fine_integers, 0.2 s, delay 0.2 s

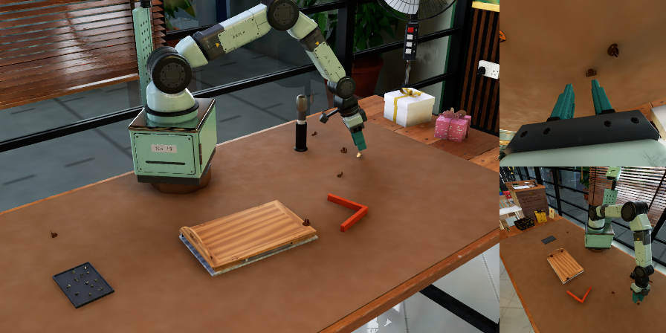R 572 218 59, 32 9 -94, -26 96 0, 34. Camera 485 -1601 875, -14 88 -45, 99 15 -2
57235,21809,5899,-3731,27762,598,3387

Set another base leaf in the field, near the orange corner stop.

57539,23909,4649,-3856,27697,714,3387
